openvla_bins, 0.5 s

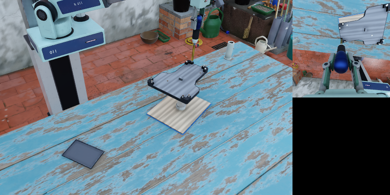R 221 -321 1126, -2 75 67, -72 45 -53, 34. Base. Camera 878, 0 -76 -65

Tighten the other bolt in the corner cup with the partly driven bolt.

128 130 130 128 128 128 0 128 128 128
